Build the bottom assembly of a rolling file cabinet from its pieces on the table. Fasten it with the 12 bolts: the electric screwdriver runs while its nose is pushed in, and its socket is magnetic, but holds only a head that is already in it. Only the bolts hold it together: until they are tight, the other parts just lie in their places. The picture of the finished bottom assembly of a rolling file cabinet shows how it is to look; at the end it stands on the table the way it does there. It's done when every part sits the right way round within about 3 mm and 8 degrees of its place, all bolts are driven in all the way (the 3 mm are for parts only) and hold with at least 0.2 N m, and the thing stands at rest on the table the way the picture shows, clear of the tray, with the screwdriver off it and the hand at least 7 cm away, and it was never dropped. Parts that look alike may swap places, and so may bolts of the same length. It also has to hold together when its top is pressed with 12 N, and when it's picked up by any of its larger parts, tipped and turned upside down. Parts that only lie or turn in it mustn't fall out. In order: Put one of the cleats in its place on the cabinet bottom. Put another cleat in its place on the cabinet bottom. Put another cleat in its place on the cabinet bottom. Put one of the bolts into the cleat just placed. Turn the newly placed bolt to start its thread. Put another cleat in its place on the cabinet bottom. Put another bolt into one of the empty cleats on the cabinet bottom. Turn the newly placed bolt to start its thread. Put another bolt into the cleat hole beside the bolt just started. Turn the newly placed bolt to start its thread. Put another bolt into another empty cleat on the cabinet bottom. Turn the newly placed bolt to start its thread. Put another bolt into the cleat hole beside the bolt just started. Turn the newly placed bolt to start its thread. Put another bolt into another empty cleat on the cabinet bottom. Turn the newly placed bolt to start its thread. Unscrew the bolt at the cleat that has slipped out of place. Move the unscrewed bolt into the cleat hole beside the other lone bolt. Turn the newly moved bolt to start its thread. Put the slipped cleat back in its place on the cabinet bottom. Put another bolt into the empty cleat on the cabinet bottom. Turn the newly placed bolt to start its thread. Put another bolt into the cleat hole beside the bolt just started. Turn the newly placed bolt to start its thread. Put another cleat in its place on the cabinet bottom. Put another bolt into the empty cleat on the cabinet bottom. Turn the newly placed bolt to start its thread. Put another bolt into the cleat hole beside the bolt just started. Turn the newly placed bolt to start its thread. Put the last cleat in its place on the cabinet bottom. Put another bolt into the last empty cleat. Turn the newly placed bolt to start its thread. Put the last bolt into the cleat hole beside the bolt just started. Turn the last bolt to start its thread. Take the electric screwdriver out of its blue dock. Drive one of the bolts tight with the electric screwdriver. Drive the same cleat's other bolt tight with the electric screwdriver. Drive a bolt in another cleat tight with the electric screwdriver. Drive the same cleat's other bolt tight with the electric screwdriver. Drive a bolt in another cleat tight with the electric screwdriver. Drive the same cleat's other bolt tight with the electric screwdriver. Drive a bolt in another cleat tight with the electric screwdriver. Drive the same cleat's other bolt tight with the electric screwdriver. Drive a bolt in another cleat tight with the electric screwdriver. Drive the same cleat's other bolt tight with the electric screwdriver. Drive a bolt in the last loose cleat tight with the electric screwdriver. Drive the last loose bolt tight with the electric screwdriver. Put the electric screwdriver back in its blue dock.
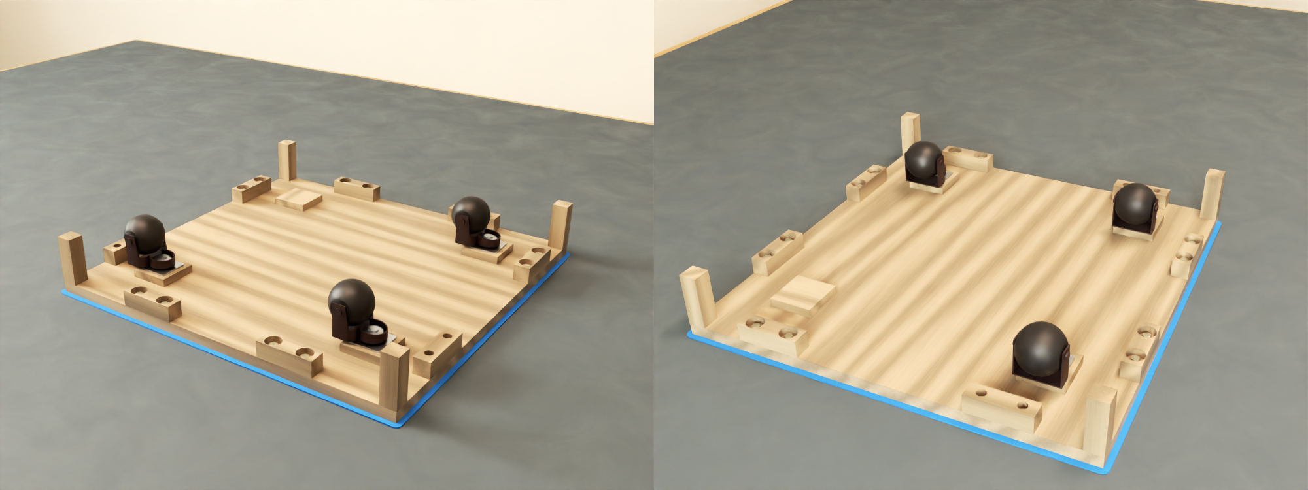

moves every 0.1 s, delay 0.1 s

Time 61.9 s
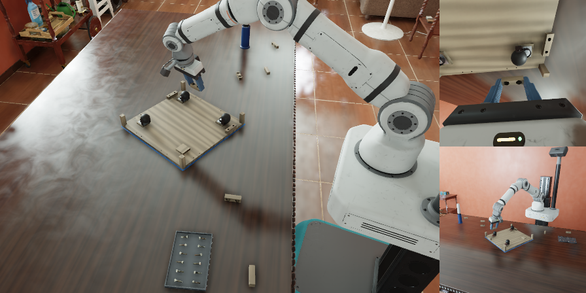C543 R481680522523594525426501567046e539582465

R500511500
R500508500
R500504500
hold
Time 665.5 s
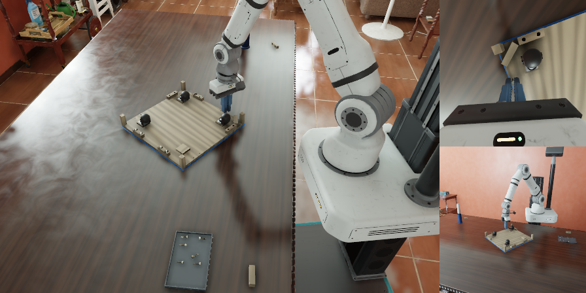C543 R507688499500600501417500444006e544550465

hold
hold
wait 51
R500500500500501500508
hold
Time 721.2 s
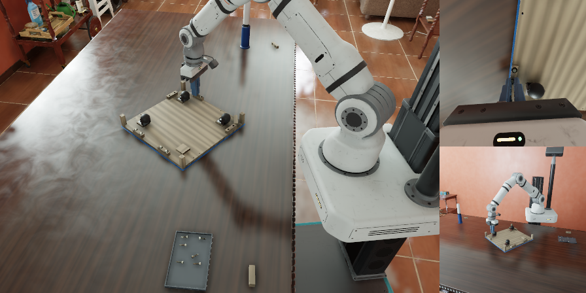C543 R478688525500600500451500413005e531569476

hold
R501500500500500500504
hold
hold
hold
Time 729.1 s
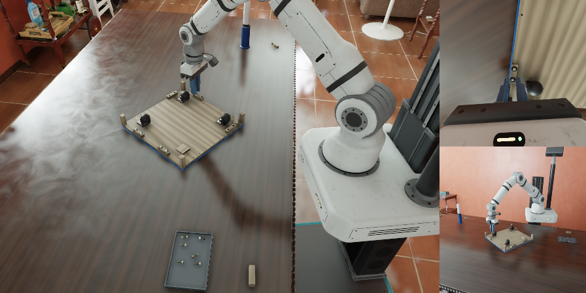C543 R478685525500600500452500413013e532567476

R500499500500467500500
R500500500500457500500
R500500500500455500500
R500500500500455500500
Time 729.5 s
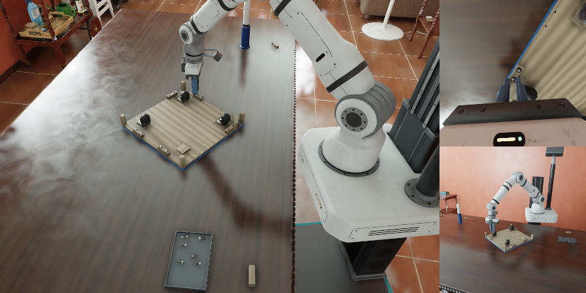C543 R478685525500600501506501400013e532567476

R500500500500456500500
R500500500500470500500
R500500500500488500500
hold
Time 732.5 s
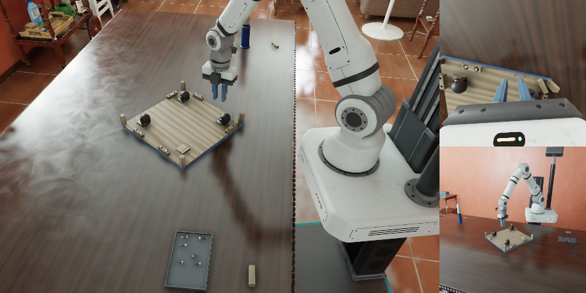C543 R504680502499600501594501465022e546548463

R521498483500483500500
R520498484500485499500
R518498485499487499500
R514500488499489500500
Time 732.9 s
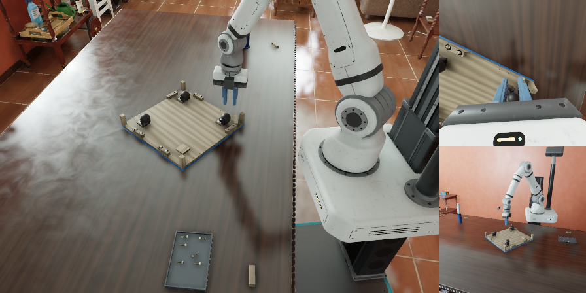C543 R512679495499600500599501487022e551543459

R511500490500491500500
R508501493500494500500
R505502495500496500500
R503502498
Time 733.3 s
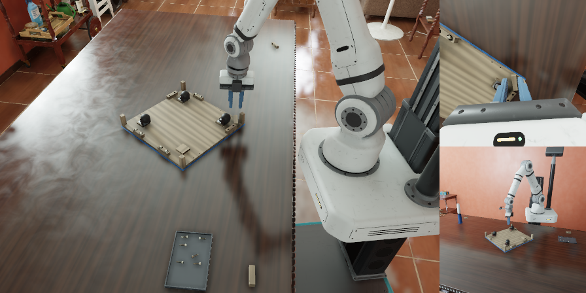C543 R516680492499600500600501497022e553542458

R501501499500499500500
hold
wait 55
R500502499500499499500
R500505498500498499500
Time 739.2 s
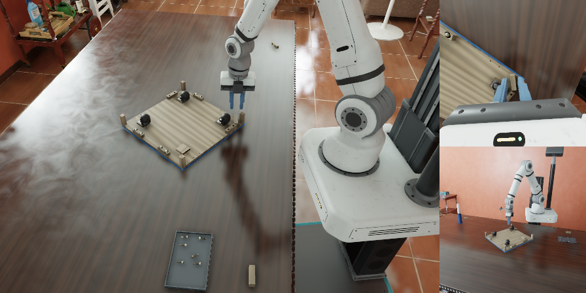C543 R516680492499600500600501499022e552542458

R499508498500498500500
R500510499
R500512499
R500512500
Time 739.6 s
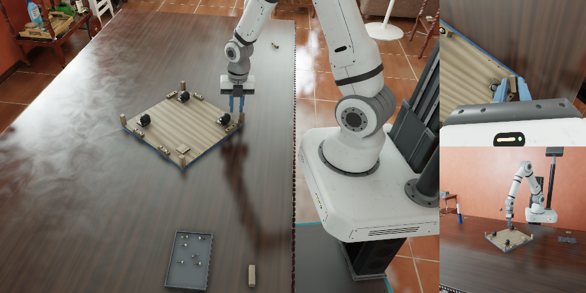C543 R516684491499600500600501501022e550544460

R500512500
R500513500
R500511500
R500508500
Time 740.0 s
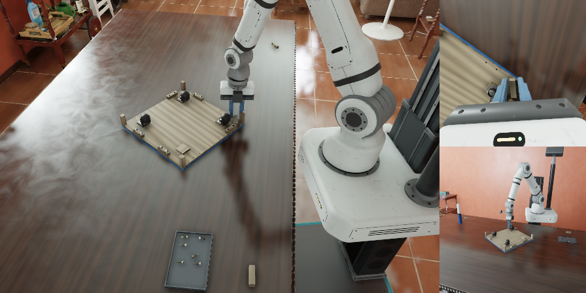C543 R516690491499600500600501500022e547547463

R500505500
hold
hold
R500499500500500500493
hold
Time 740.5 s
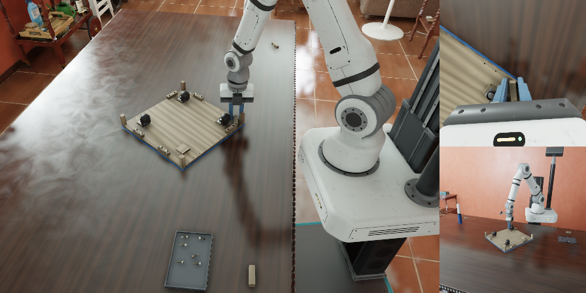C543 R516691491499600500600501500022e546548464

hold
R500500500500500500494
hold
R500500499500500500495
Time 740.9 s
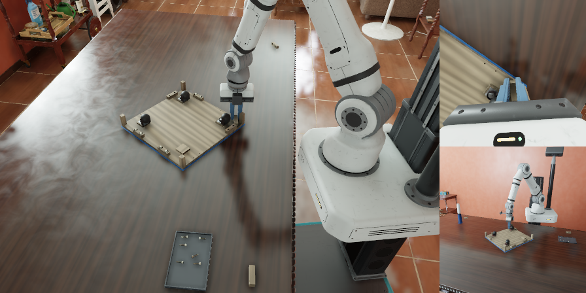C543 R516691491499600500600501500013e546548463

hold
hold
R500500500500500500504
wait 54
R500499501
R501497504
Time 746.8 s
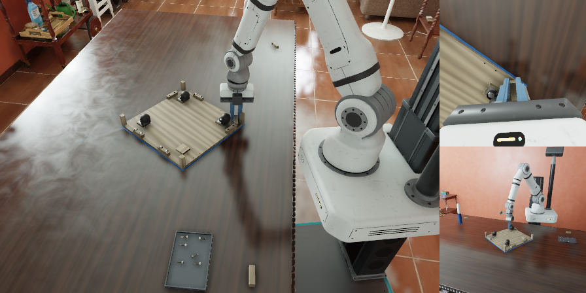C543 R516691491499600500600501500013e546548463

R501495509
R500495514
R500496519
R500496526
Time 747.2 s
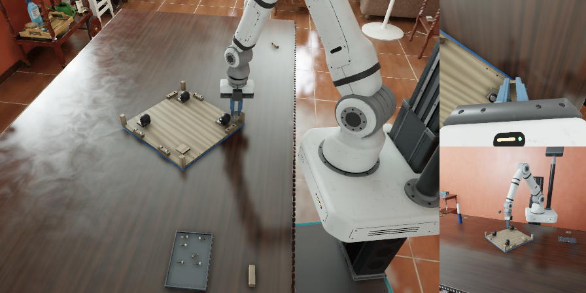C543 R516689497499600500600501501013e548548465

R501496531
R503497533
R506498535
R508499538
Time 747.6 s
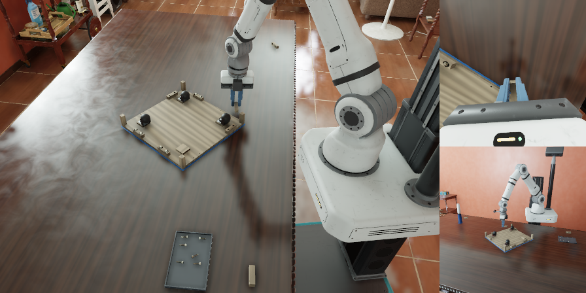C543 R517688511499600500600501500013e550551472

R509501540
R508501538
R507501533
R505501526
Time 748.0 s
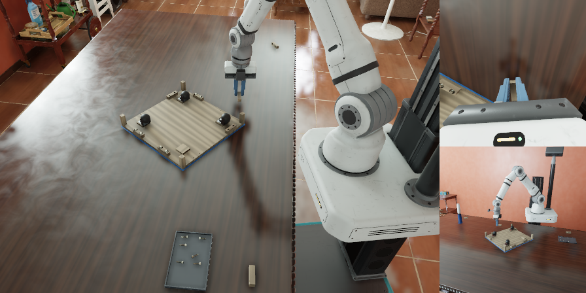C543 R521688527499600500600501501013e552555480

R503504519
R502507511
R501509504
R500509501
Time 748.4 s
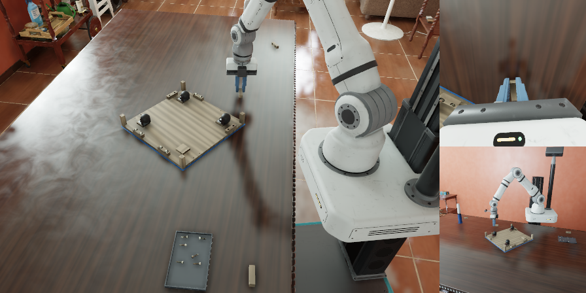C543 R522691532499600500600501501013e552558483

R500506500
R500503500
hold
hold
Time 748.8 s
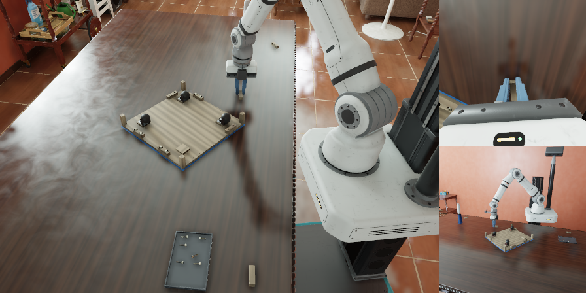C543 R522692532499600500600501500013e552559484

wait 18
R501501500
R501502500
R501502500
hold
R500501500
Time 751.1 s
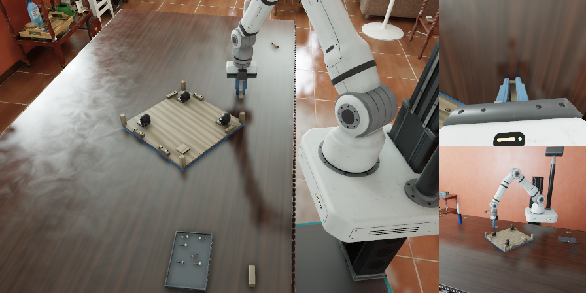C543 R522693532499600500600501500013e552560484

R500502500
R500502500
R500500500
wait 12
R500500500500500500515
R500500500500500500514
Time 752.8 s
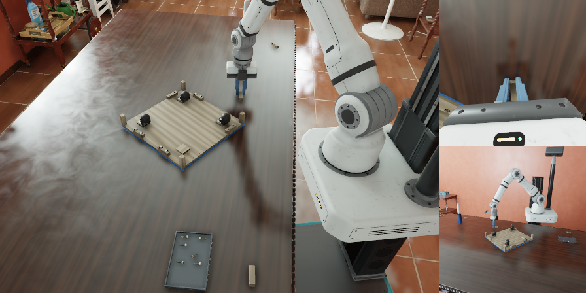C543 R522693532499600500600501500013e552560485

hold
hold
hold
hold
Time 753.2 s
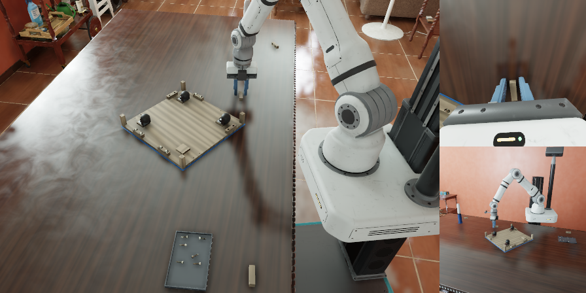C543 R522693532499600500600501500027e552560485

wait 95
R500499500
R500494500
R501488500500499500500
R501487499501496500500
R501489499501492500533
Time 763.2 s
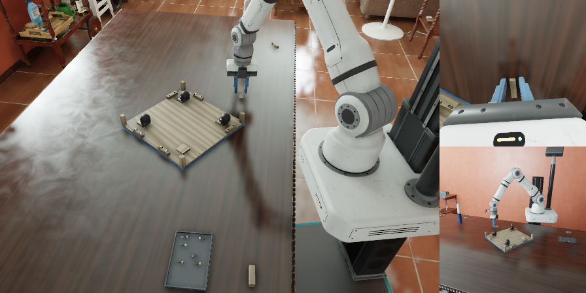C543 R522690532499600500600501502027e552559483

R501493500502488500500
R502495500502485500500
R501496500503483500500
R501497500503481501500
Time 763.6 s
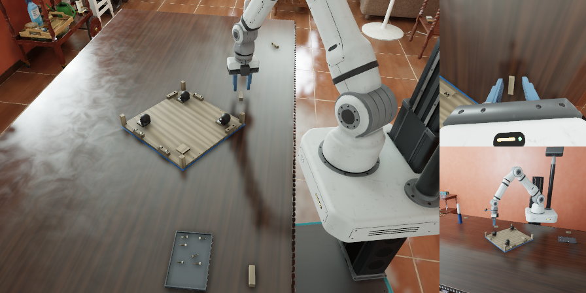C543 R523687532499600504597500524050e554555481

R501498499503481501500
R501498499503481501500
R501497499503481501500
R501498499503481502500
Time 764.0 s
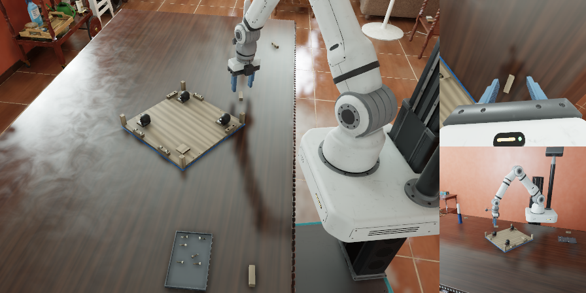C543 R523686532496600508586500550060e555553479

R501498499503481502500
R501498499503482502500
R500498499503482503500
R500498499503481504500
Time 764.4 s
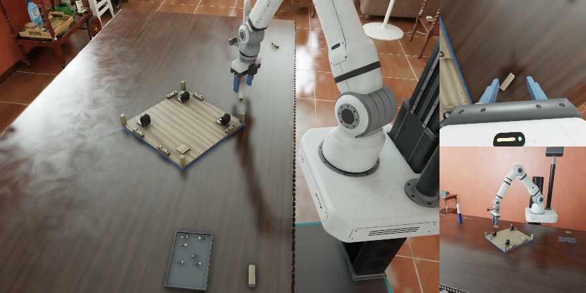C543 R524685531489599510569500572060e557552478

R501498498503482504500
R501498499504483505500
R500498499504485505500
R500498499503486505500
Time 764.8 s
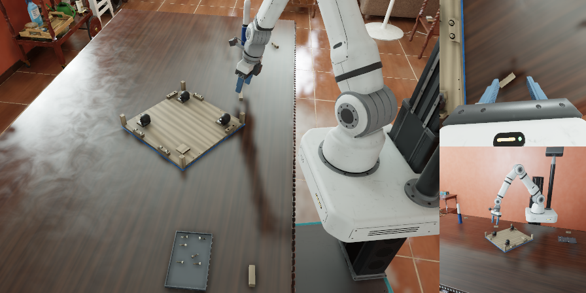C543 R524685531480597512549500587060e560550478

R499498499503488506500
R500498498502489506500
R500498498502489507500
R499498498502489507500
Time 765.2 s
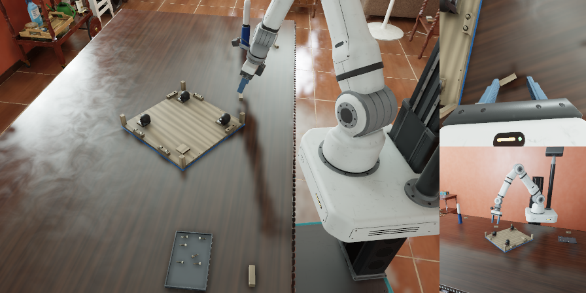C543 R524684530470595511534500594060e563550479

R499497498503490508500
R499497498503490509500
R499496498503490511500
R499496497502490513500
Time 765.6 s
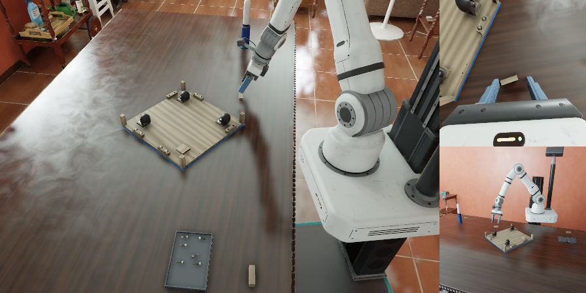C543 R524683530458590510521500598060e566549480

R499496497502490515500
R499497497502490515500
R500499497502491513500
R500501497501492511500
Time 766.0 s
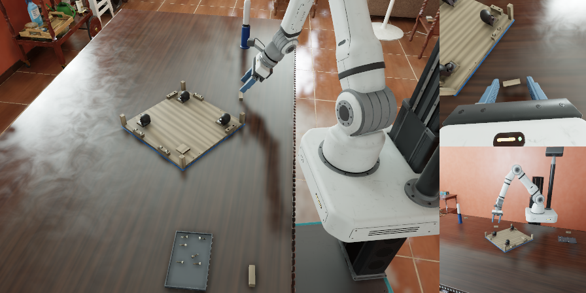C543 R523682528438578504506499600060e572552485

R500503498500494509500
R500505499500496507500
R501507499500497505500
R500508499
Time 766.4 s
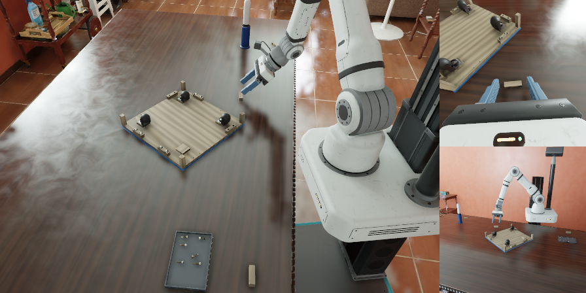C543 R523684528430571500499499600060e574557491

R500506500
hold
hold
hold
hold
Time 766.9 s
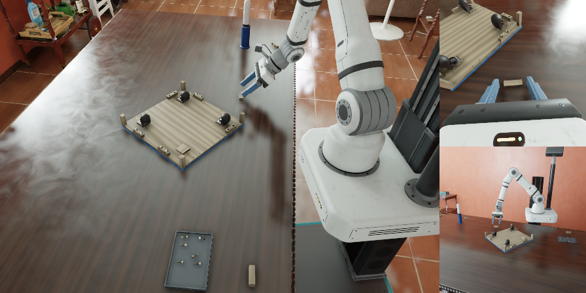C543 R523685528429571499498499600060e574558492

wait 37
R499504500
R499508500
R499511500
R500512500
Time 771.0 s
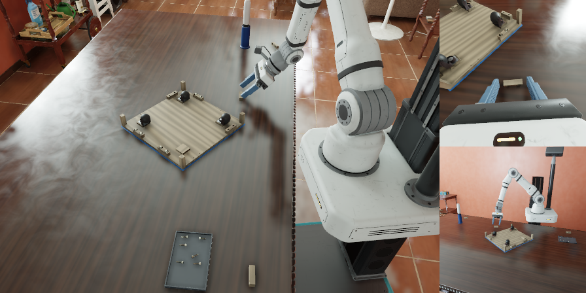C543 R523688528429571499498499600060e573560494

R500511500
R500508500
hold
hold
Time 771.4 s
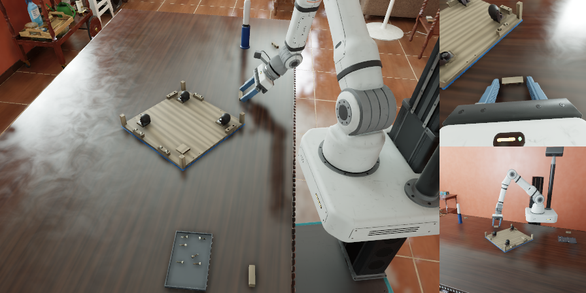C543 R523692528429571499498499600060e572563496

hold
R500500500500500500493
hold
hold
R500500500500500500493
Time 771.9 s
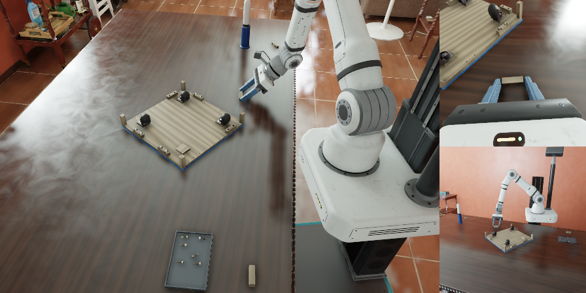C543 R523692528429571499498499600053e572563496

hold
R500500500500500500493
hold
hold
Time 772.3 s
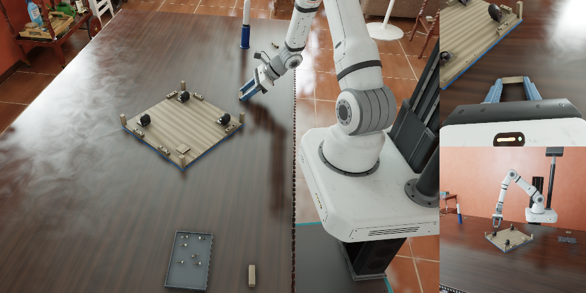C543 R523692528429571499498499600046e572563496

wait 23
R500498500
R500493500
R499488500499500499500
R498487498496502499500
R497489497493505498500
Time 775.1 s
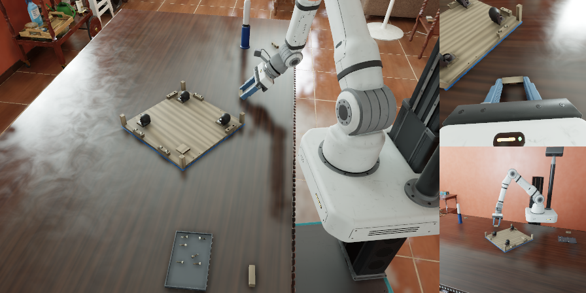C543 R523688528430571499499501600046e573559493

R496493496490507498500
R495495496487508498500
R494496495485509499500
R493496495484510500500
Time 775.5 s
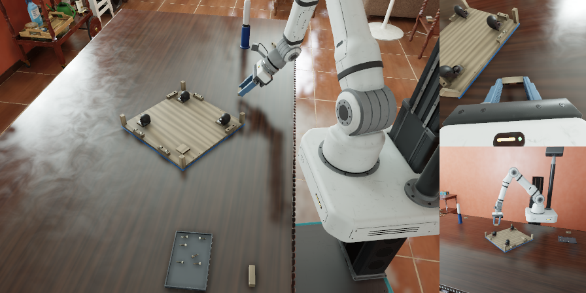C543 R521685526431573494510517598046e571558491

R493496495484510499500
R494496495484510499500
R494496494484511498500
R494496494484511498500
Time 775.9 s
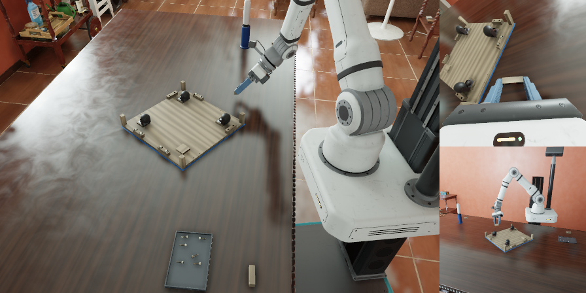C543 R518684523431571488525539589046e570558491

R493496494484510498500
R494497495484510497500
R495497495484510497500
R495497494484510497500
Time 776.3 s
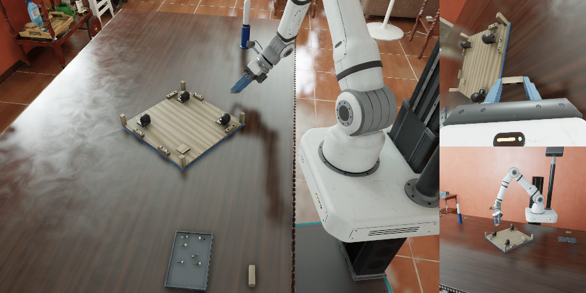C543 R515682521431570482540557572046e569558490

R495497493484510496500
R495497493485510495500
R496496494485510495500
R497497494485510495500
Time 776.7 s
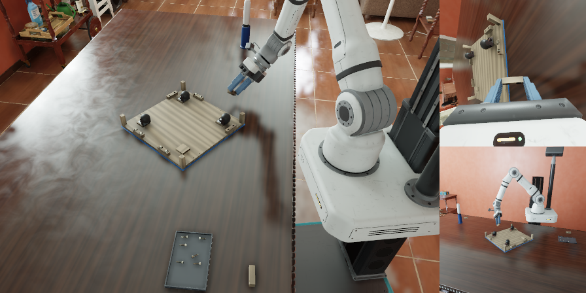C543 R513681518432570477551568553046e567558490

R497497494485511494500
R496498494485511493500
R496498494485510493500
R497499494485510493500
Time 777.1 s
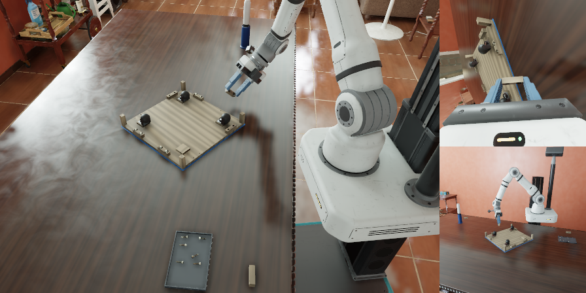C543 R512680515435570471565571525046e566558489

R498498494485510493500
R498497494486510492500
R498498495486510492500
R498498495487510491500
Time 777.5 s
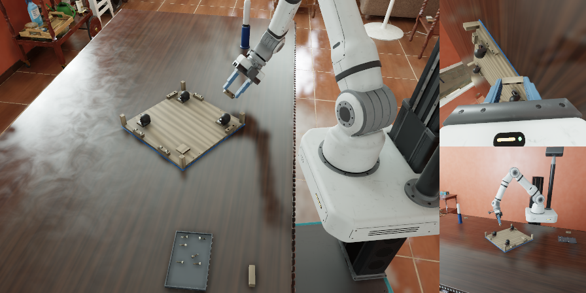C543 R511679513437570466574567502046e565558489

R498498494487510491500
R498497494487510491500
R499498495487510490500
R499498496487511490500
